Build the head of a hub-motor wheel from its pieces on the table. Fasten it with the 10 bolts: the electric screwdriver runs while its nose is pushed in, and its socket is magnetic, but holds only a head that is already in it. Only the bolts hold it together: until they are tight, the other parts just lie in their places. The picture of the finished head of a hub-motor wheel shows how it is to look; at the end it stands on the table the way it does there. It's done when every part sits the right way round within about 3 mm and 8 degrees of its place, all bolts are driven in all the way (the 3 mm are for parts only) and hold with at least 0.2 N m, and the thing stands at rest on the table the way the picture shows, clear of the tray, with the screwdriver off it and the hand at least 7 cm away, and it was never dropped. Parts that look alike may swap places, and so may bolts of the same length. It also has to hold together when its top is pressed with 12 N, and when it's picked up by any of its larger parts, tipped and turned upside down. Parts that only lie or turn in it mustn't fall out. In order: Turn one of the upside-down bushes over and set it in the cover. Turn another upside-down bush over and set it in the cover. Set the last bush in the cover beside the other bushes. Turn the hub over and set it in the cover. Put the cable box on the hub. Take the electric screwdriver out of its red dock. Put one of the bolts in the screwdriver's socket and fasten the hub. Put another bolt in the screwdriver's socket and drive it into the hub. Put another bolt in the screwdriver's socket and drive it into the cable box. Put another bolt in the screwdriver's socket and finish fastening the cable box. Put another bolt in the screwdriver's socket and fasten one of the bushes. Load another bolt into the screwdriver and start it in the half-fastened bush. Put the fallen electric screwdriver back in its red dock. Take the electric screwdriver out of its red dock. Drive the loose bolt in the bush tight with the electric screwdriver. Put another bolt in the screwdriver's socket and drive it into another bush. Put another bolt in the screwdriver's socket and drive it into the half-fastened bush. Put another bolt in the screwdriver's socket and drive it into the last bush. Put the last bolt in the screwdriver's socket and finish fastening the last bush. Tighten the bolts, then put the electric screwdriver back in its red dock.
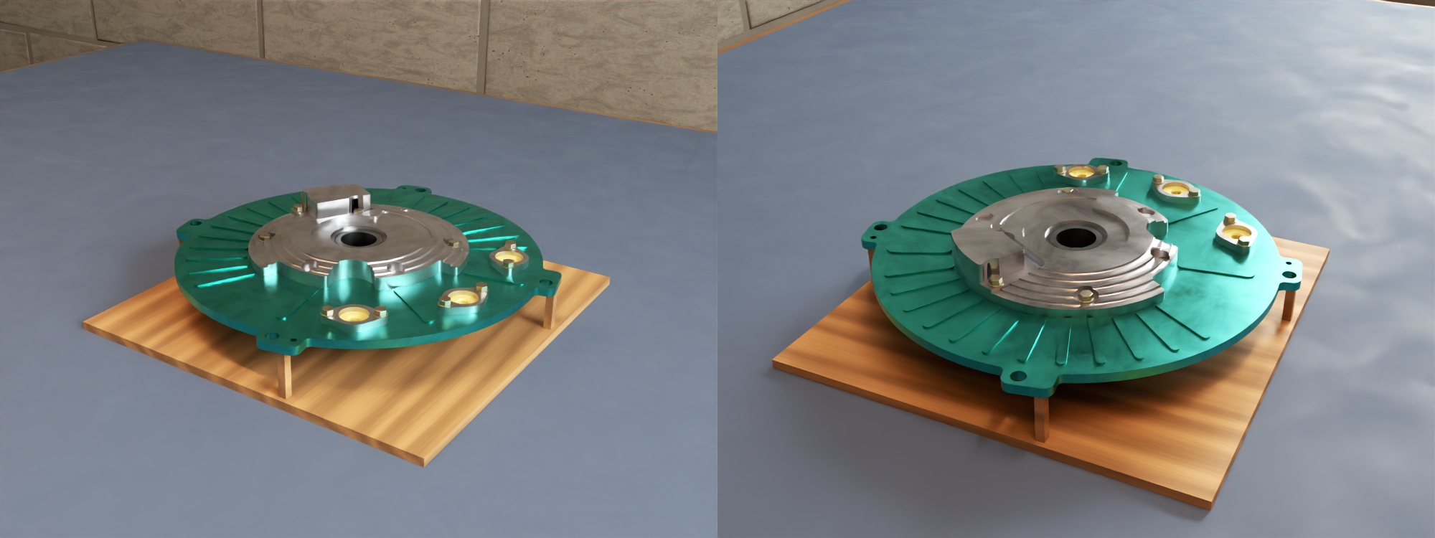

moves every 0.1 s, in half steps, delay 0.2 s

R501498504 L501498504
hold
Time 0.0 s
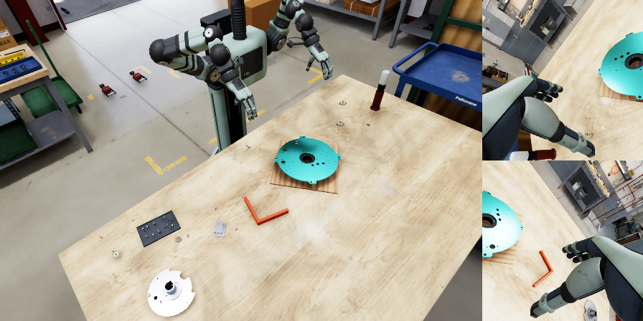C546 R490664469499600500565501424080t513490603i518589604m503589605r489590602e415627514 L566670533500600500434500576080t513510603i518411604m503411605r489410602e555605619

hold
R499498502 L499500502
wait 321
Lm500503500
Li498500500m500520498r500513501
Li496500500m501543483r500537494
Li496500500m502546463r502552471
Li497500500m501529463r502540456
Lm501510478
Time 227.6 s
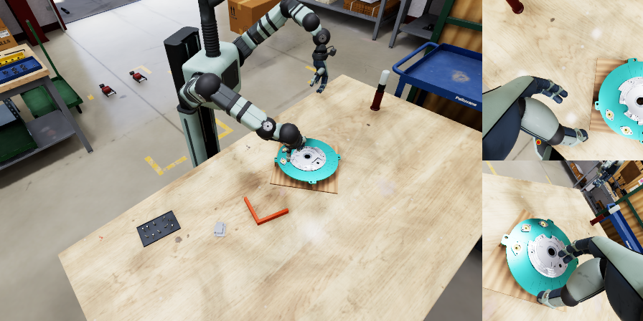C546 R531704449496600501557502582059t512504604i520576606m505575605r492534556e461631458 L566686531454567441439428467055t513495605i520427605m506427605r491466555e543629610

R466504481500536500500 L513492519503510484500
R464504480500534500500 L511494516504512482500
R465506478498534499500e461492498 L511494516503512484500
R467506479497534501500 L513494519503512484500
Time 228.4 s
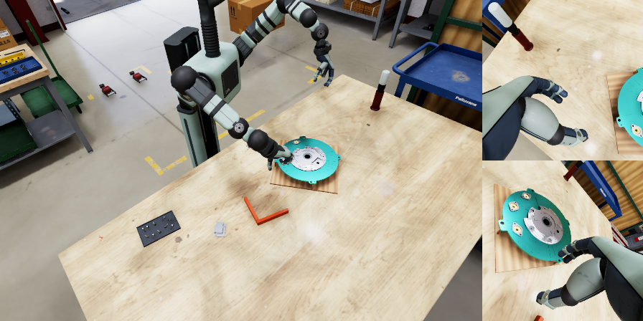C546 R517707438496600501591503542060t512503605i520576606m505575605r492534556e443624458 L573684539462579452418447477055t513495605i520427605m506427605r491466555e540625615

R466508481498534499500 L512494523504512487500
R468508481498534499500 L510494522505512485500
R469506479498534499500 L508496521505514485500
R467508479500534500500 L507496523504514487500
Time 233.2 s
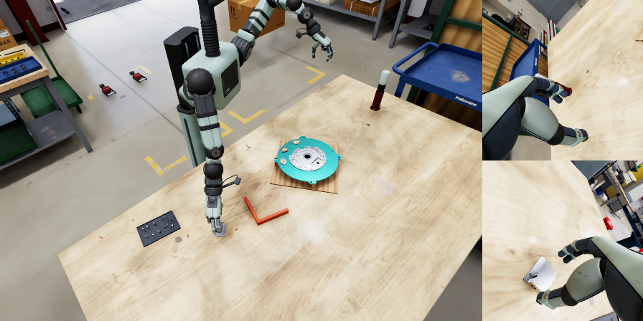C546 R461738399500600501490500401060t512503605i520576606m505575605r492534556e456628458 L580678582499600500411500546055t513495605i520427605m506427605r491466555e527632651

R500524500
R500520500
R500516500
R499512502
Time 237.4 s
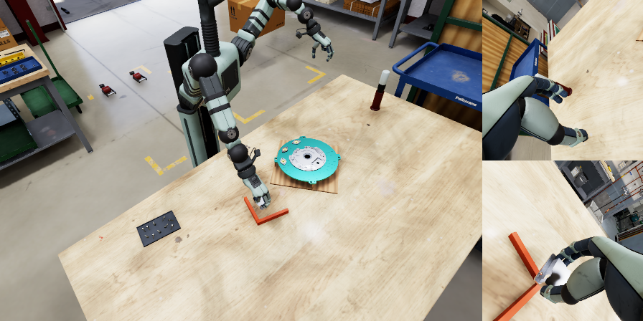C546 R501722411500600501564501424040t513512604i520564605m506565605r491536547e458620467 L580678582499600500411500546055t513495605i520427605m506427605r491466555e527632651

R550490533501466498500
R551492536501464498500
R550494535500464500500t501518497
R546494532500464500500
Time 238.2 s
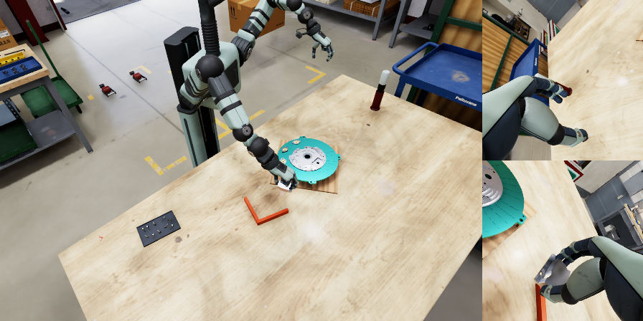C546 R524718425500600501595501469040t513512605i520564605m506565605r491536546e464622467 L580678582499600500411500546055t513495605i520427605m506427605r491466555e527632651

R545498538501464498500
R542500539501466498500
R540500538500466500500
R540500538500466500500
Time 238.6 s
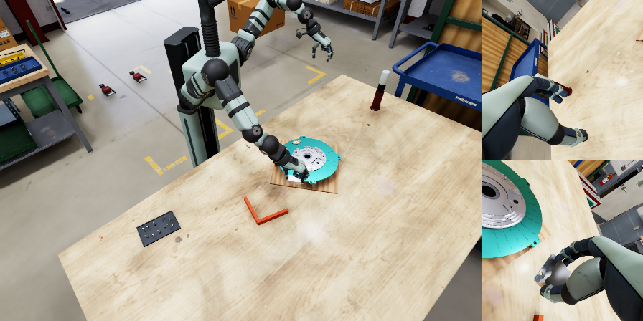C546 R534718433500600500600500495040t513512605i520564605m506565605r491536546e468626467 L580678582499600500411500546055t513495605i520427605m506427605r491466555e527632651

R539502540500466500500
R539504542501466498500
R539504542501464498500
R538504544500464500500
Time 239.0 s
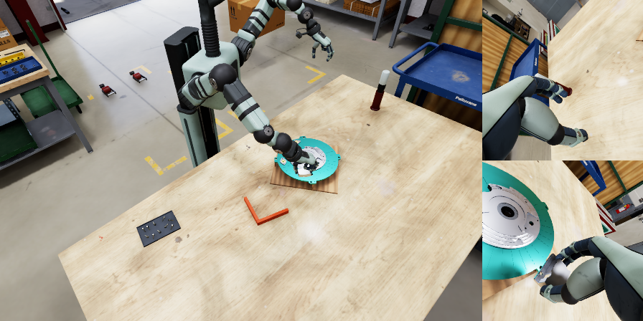C546 R544719442499600500598501522040t513512605i520564605m506565605r491536546e474630467 L580678582499600500411500546055t513495605i520427605m506427605r491466555e527632651

R536506545500466500500
R533510548501468498500
R529516547499468497500
R527522545500468500500
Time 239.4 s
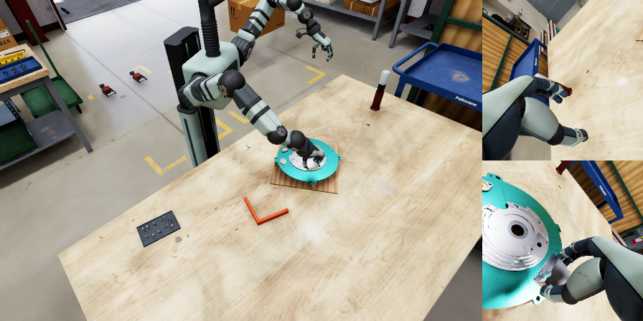C546 R553720451499600500588500547040t513512605i520564605m506565605r491536546e481637467 L580678582499600500411500546055t513495605i520427605m506427605r491466555e527632651

R524524537500474500500
R518522529500480500500
R509518518500486500500
R503512509501492498500
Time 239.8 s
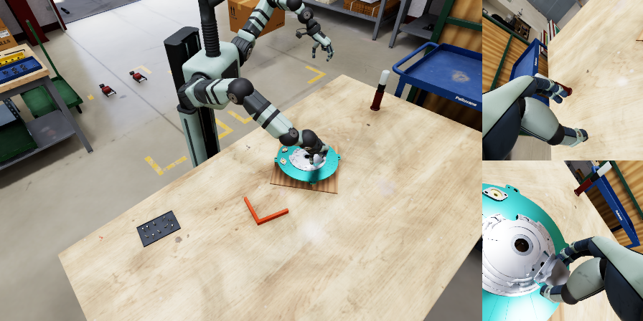C546 R559725461500600500575500566040t513512605i520564605m506565605r491536546e487645468 L580678582499600500411500546055t513495605i520427605m506427605r491466555e527632651

R501506504
hold
hold
hold
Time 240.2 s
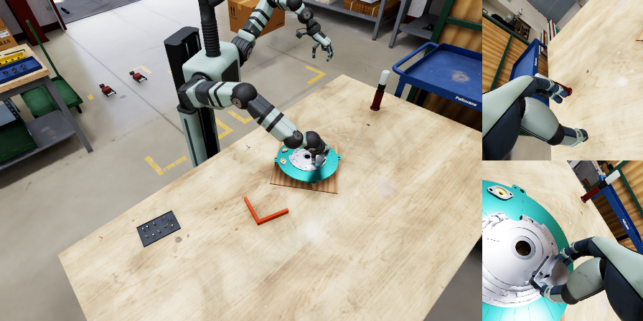C546 R561728464500600500570500571040t513512605i520564605m506565605r491536546e489649468 L580678582499600500411500546055t513495605i520427605m506427605r491466555e527632651

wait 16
Rt500518497
hold
hold
Rt501518497m499491497
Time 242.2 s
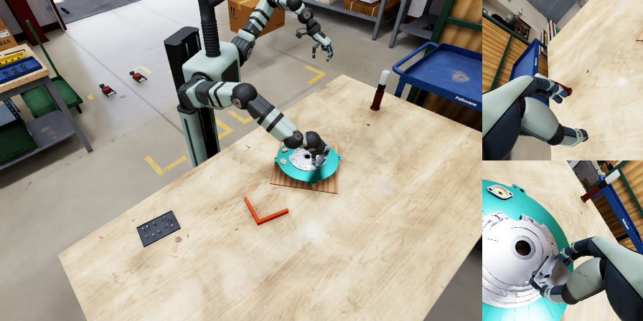C546 R561728464500600500570500571040t512512605i520564605m506565605r491536546e489649468 L580678582499600500411500546055t513495605i520427605m506427605r491466555e527632651

Rt502518497
hold
hold
hold
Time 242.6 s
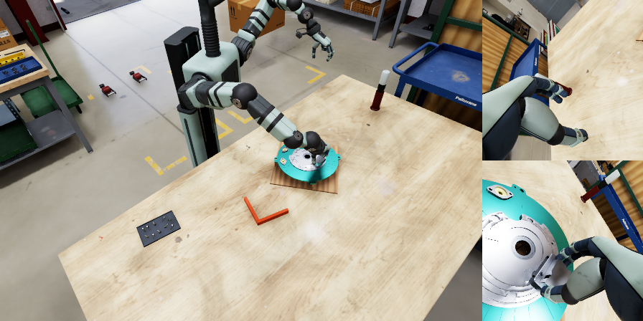C546 R561728464500600500570500571040t512512605i520564605m505564605r491536546e489649468 L580678582499600500411500546055t513495605i520427605m506427605r491466555e527632651

Rm500492498
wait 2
Rt501518497
hold
R497500501
R498502499503500497500
R498504499504498493500
R499508497508498488500
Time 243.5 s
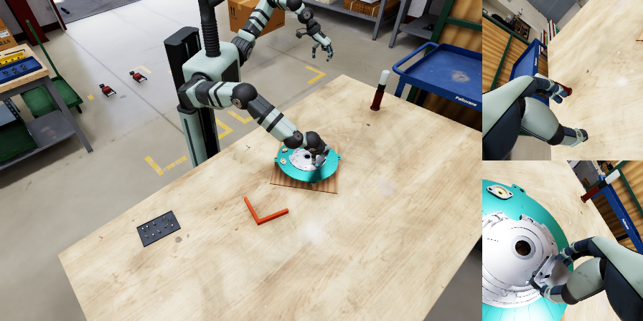C546 R561728464501600501570499571040t513511605i520564605m505564605r491536546e489650468 L580678582499600500411500546055t513495605i520427605m506427605r491466555e527632651

R499510497508498488500
R497510497504500493500
R497506501503500497500
R497506503
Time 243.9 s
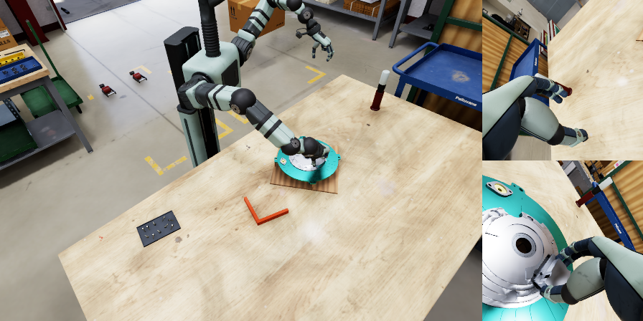C546 R562731463508600506569490572040t513511605i520564605m505564605r491536546e488653465 L580678582499600500411499546055t513495605i520427605m506427605r491466555e527632651

R497504501500500500500
R496502499
R496502499497500503500
R497502501494500506500
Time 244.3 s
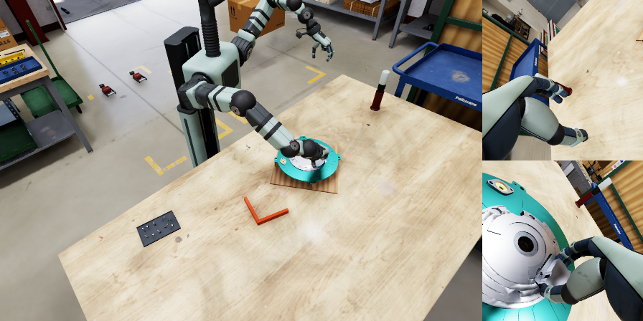C546 R562732463508599506569490572040t513511605i520564605m505564605r491536546e488654464 L580678582499600500411500546055t513495605i520427605m506427605r491466555e527632651

R501502504491500508500
R499504504491500508500
R499502504492500506500
R496504505
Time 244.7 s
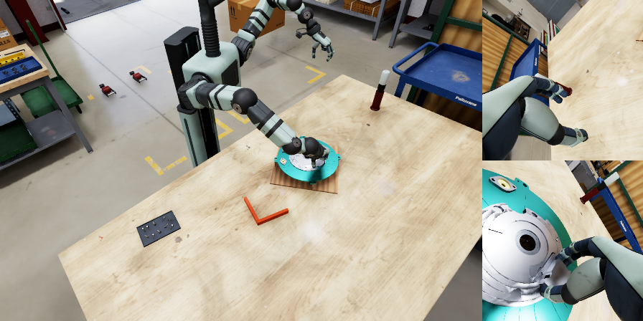C546 R562732463504600502569496572040t513511605i520564605m505564605r491536546e489653466 L580678582499600500411500546055t513495605i520427605m506427605r491466555e527632651

R494504504499500502500i500491499
R494504504
Rt501518497i500491499m500491498
Rt501518497i499491498m500492499
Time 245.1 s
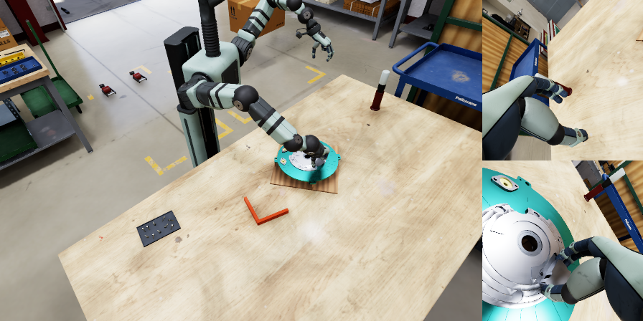C546 R561733464501600499570500572035t513514604i520561605m505562604r491536546e490652468 L580679582499600500411499546055t513495605i520427605m506427605r491466555e527632651

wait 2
Rt502518496m500492498
Rt502515497i500493498m500493498
Rt501506499i500497499m500497499
Rt500499500i500501500m500501500
hold
Ri500501500
Rt500499500i500501500m500502500
Rt501498500i500502500m500503500
Rt501494500i500507500m500506500r500499502
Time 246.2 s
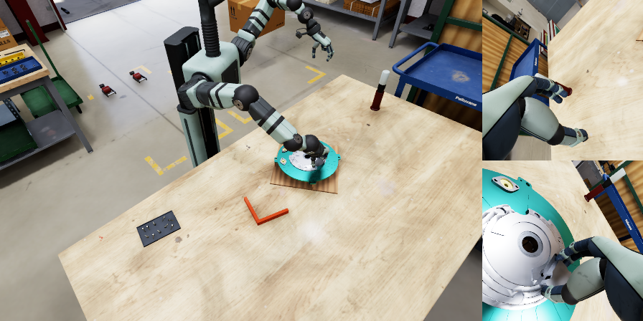C546 R561733464501600499569500572038t512512604i520563605m505563605r491536546e490651468 L580678582499600500411500546055t513495605i520427605m506427605r491466555e527632651

Rt501493500i500507500m500506500r501498505
Ri500506500r501498506
Rt501496500i500506500r500499505
Rt500501500i500506500r500500504
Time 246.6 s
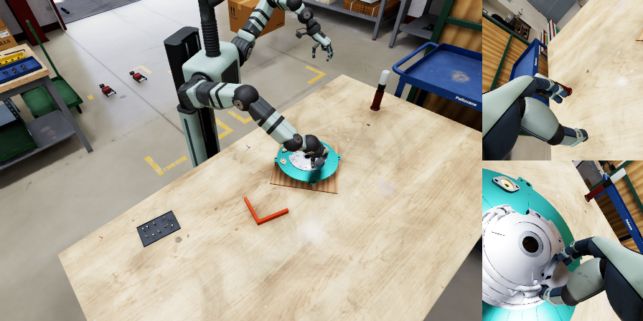C546 R561733464501600499569500572049t512506604i520566605m505569605r492534551e490651468 L580678582499600500411500546055t513495605i520427605m506427605r491466555e527632651

Rt500503500i500507500r500500503
R499496502
R497490503
R497476501i501506500
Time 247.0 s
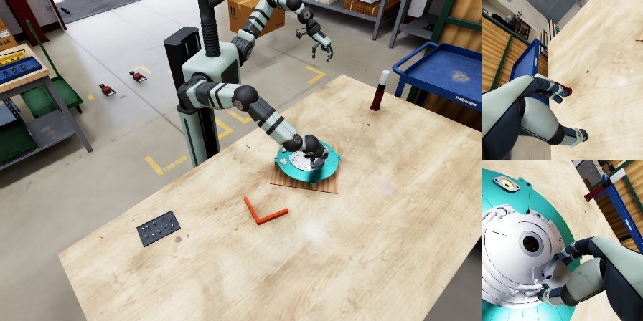C546 R561733464501600499569500572049t513507604i519567605m505570605r492534555e490652468 L580678582499600500411500546055t513495605i520427605m506427605r491466555e527632651

R498462499i501506500
R493446496i501500500
R488436492i500497500
R487430489
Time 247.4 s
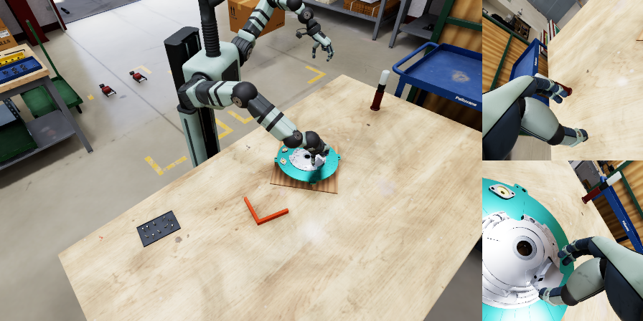C546 R561727464501600499569500572051t513508604i520574605m505570605r492534555e489648469 L580678582499600500411499546055t513495605i520427605m506427605r491466555e527632651

R485428489
R485436489
R485446489
R488462492
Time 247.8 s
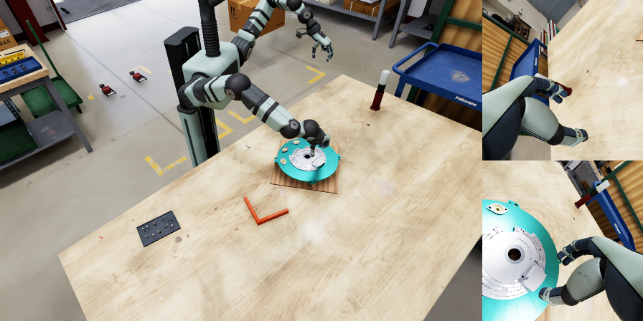C546 R558710461502600499569500572049t513508604i520571605m505570605r492534555e483639469 L580678582499600500411500546055t513495605i520427605m506427605r491466555e527632651

R493476496
R496490499
hold
R497498501
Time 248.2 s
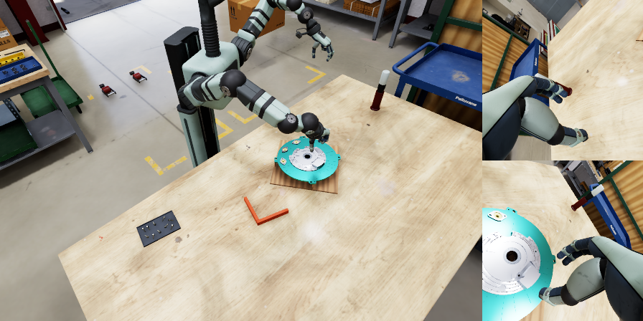C546 R557705460501600499570500572049t513508604i520571605m505570605r492534555e481636468 L580678582499600500411500546055t513495605i520427605m506427605r491466555e527632651

hold
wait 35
B501504500
B504514500
B508526500
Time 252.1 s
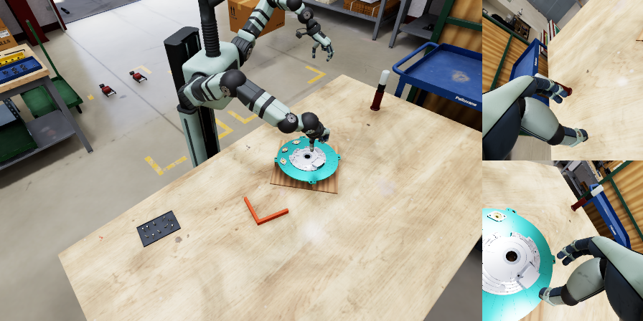C546 R557705460501600499569500572049t513508604i520571605m505570605r492534555e481636468 L580678582499600500411500546055t513495605i520427605m506427605r491466555e527632651

B512538501
B515548501
B517555501
R497498501 B518558501
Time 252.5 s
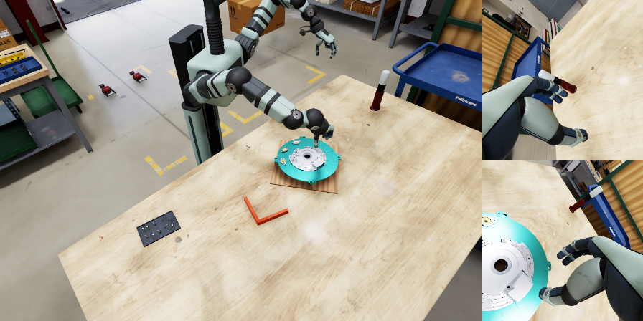C546 R564705467502600500569499572049t513508604i520571605m505570605r492534555e489636476 L587678589500600500411500546055t513495605i520427605m506427605r491466555e535632659

B517557501
B516552500
B514545500
B511536501
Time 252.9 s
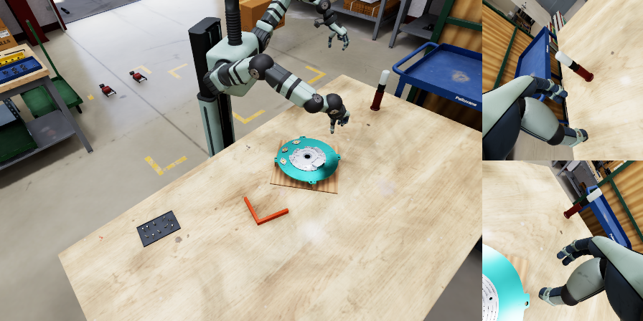C546 R583705487501600499569500572049t513508604i520571605m505570605r492534555e507636494 L607679609499600500411499545055t513495605i520427605m506427605r491466555e552632678

B507524501
B503511500
hold
hold
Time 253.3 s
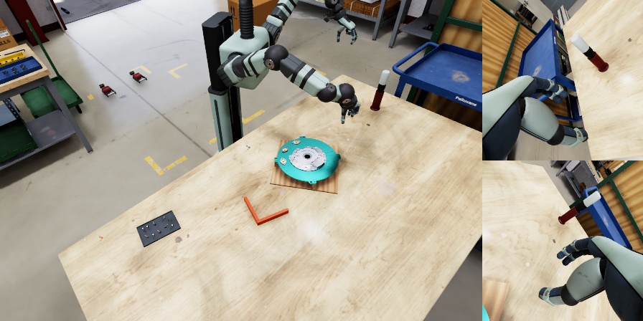C546 R596705500501600499569500572049t513508604i520571605m505570605r492534555e520636507 L619679623499600500411499545055t513495605i520427605m506427605r491466555e565631690

hold
hold
hold
hold
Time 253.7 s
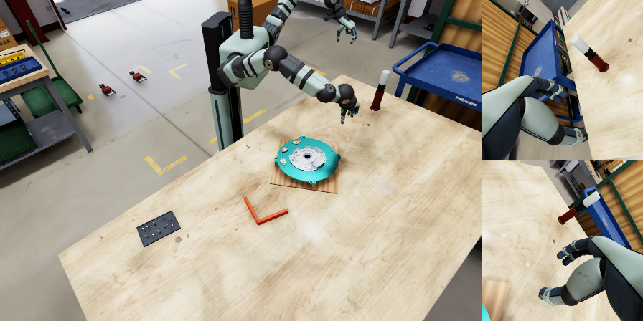C546 R595705499501600499569499572049t513508604i520571605m505570605r492534555e520636507 L618678621500600500411500545055t513495605i520427605m506427605r491466555e565632690

hold
hold
hold
hold
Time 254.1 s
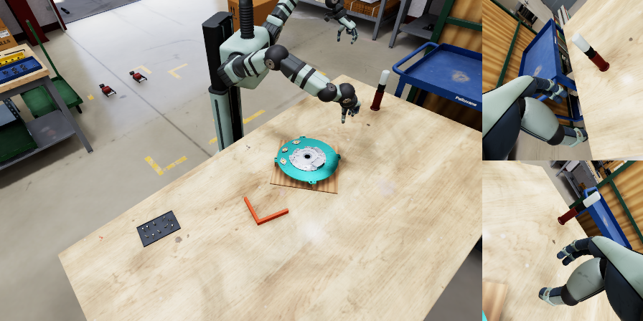C546 R595705500501600499569500572049t513508604i520571605m505570605r492534555e520636507 L618679622499600500411499545055t513495605i520427605m506427605r491466555e565632690

L498498499t500501500i500499500m500499500
L502494494
L507488485m500499500
L516484471500502500500
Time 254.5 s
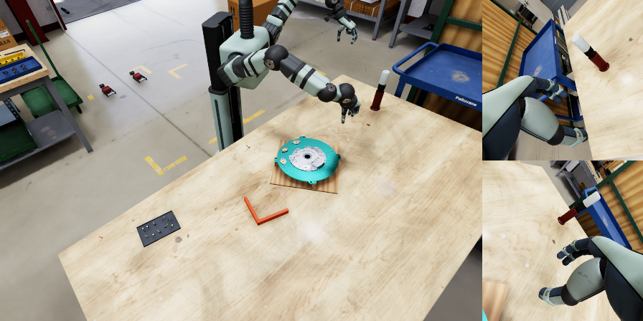C546 R595705500501600499569500572049t513508604i520571605m505570605r492534555e520636507 L618678622499600500411499545056t513495605i520426605m506426605r491466555e565631690

L525482456498504499500
L538480443498504499500
L547482433498504499500
L553492427496506499500
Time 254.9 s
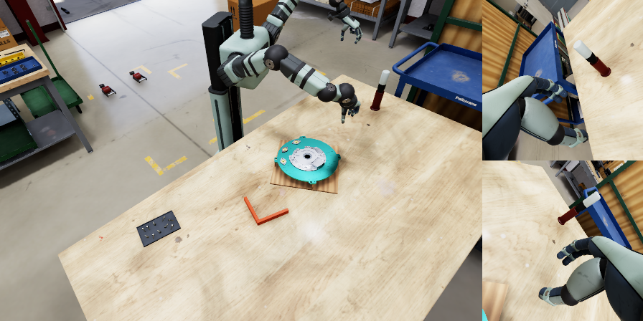C546 R595705500501600499569500572049t513508604i520571605m505570605r492534555e520636507 L622676616499600500412500547057t513495605i520426605m506426605r491466555e567628684

L556502426496506499500
L558508424496504499500
L556510424496506499500
L554516425496506499500
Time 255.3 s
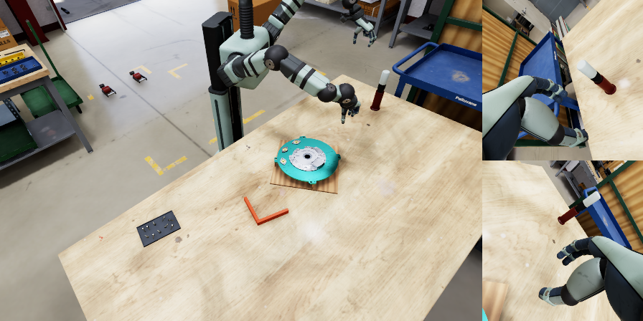C546 R595705499501600499569500572049t513508604i520571605m505570605r492534555e520636507 L634674600499600498413500550057t513495605i520426605m506426605r491466555e573624668

L551524426496504499500
L549532434497504497500
L544538443499504497500
L534538452498504499500
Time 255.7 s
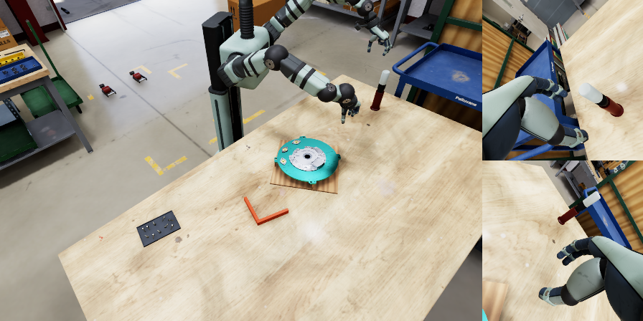C546 R595705499501600499569500572049t513508604i520571605m505570605r492534555e520636507 L647678583499600496415501553057t513495605i520426605m506426605r491466555e580627649

L523532461
L514522477
L506512489
hold
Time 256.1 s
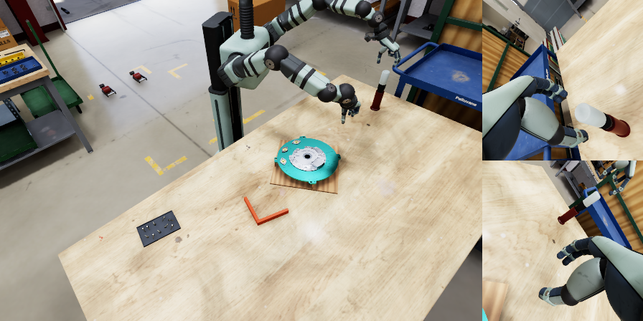C546 R595705499501600499569500572049t513508604i520571605m505570605r492534555e520636507 L656687571499600495417502556057t513495605i520426605m506426605r491466555e584635634

L497500501
hold
hold
hold
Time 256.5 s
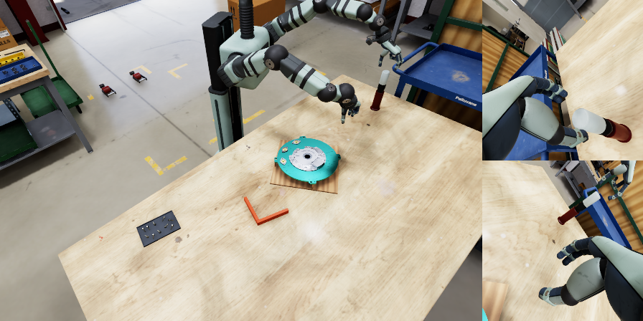C546 R595705499501600499569500572049t513508604i520571605m505570605r492534555e520636507 L656688569499600495417502556057t513495605i520426605m506426605r491466555e585635633

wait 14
L497500503
L499504504
L500510506t500498500i500503500m500503500
L499522508t500496500i500505500m500505500
L498530508t500496500i500505500m500505500
L496536505498502499500t500496500i500504500m500504500
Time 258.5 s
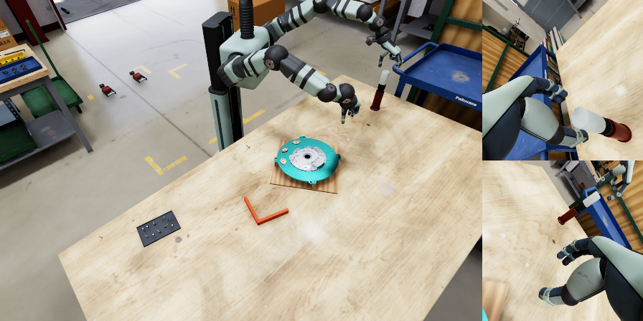C546 R595705499501600499569500572049t513508604i520571605m505570605r492534555e520636507 L657690570499600495417502556055t513495605i520427605m506427605r491466555e585636634

L497542503i500501500m500501500
L497546501499500502500t500490499i499505500m500505499r500500499e516530501
L498544499t501483497i499509499m500509498r500500497
L498542499t500501500i500501500m500500501r501500500
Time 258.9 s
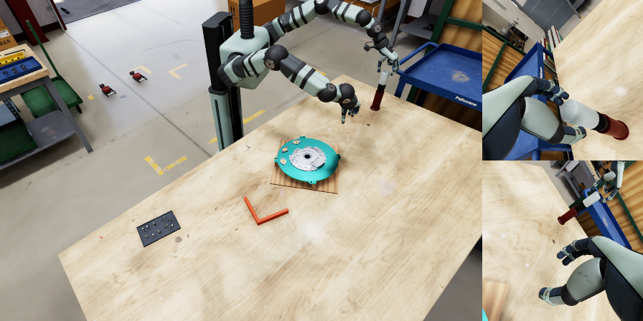C546 R595705499501600499569500572049t513508604i520571605m505570605r492534555e520636507 L657699571499600494417503556046t513490605i520432605m505432605r491466555e588640637

L496538499t500506501i501497500m500497501r500500501
L496530501t499509501i501495500r500500502
L496520499t500504500
L496508499t500501500i500499500
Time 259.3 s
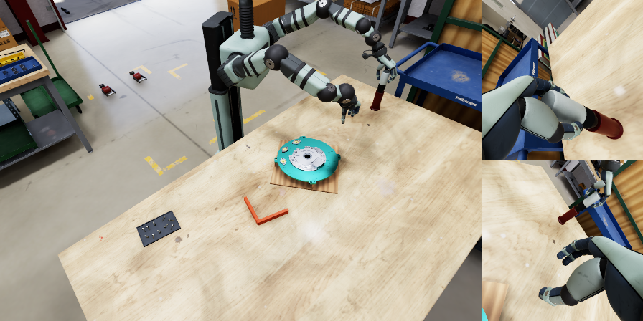C546 R595705499501600499569500572049t513508604i520571605m505570605r492534555e520636507 L656707570498600494417502556039t513486604i520435605m506434605r492466555e590643637

L497502501
L497500501
hold
hold
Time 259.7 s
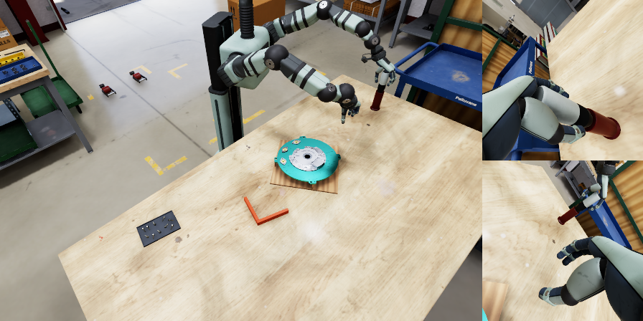C546 R595705499501600499569500572049t513508604i520571605m505570605r492534555e520636507 L656710570498600494417502556044t513489605i520432605m506433605r491466555e590645637

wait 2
L497502501
L497506501
L497508501
L497508501
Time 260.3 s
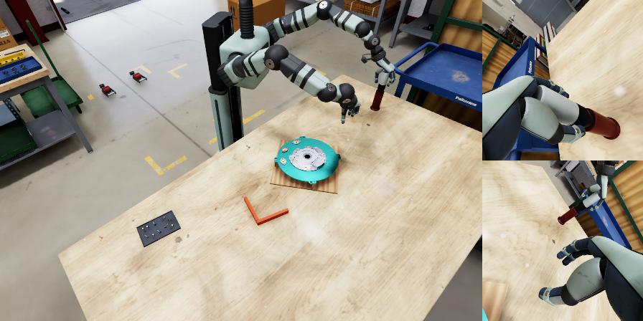C546 R595705499501600499569500572049t513508604i520571605m505570605r492534555e520636507 L656710570498600494417502556044t513489605i520432605m506433605r491466555e590645637

L497510501
Lt500497500i500503500m500503500
Lt500495500i500505500m500505500
Lt500495500i500505500m500505500
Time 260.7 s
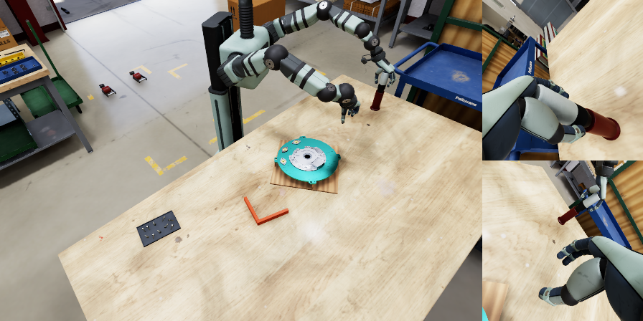C546 R595705499501600499569500572049t513508604i520571605m505570605r492534555e520636507 L656711570499600494417503556044t513489605i520432605m506433605r491466555e590645637

Lt500495500i500499500m500505500
Lt500496500i500498500m500505500
Lt500496500m500505500
Lt500498499i500502500m500501499
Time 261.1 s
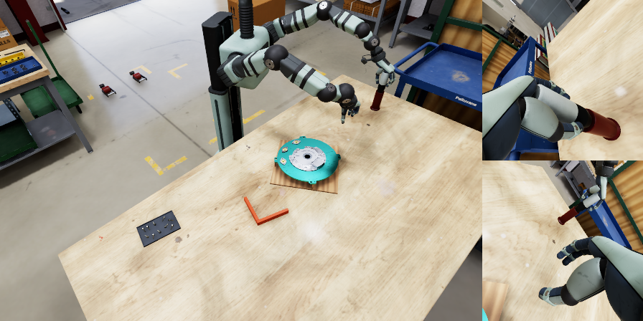C546 R595705499501600499569500572049t513508604i520571605m505570605r492534555e520636507 L657711570499600494417503556034t513484605i520435605m506439605r491466555e590645637

L495510503t501487497i499509499m500506498r500500498
Lt502476493i499513498m499511496
Lt503471490i499513497m499514494r500500497
Li499509498m499514494
Lt503471489i499511497m500516494r500500498
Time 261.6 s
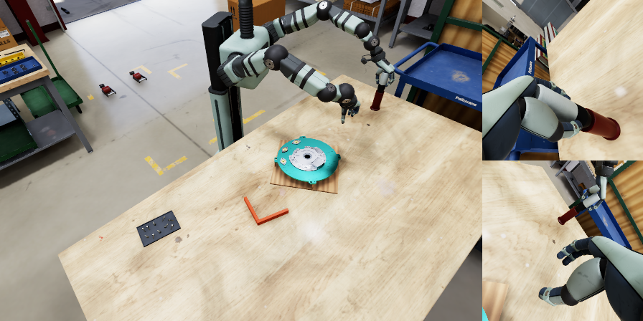C546 R595705499501600499569500572049t513508604i520571605m505570605r492534555e520636507 L656711570499600494417503556028t513481604i520440605m505440605r491466554e590645637

Lt503471490r500500498
Lr500500498
L497510501r500500498
Lt503471489r500500498
L497506501i498510498r500499498
L497498501r500499498
L497482501
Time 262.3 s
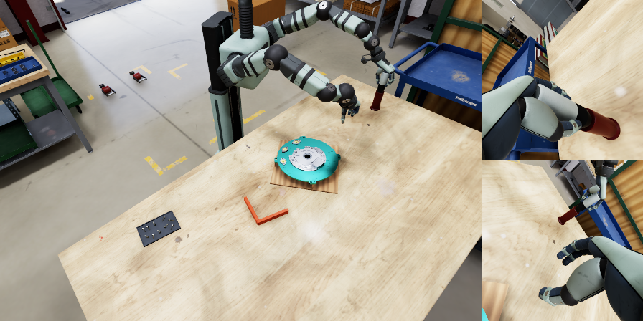C546 R595705499501600499569500572049t513508604i520571605m505570605r492534555e520636507 L656711570499600494417502556027t513481604i520441605m506441605r492466549e590645637

L497462501r500499499
L495442503r500499499
L495432503
L497430501
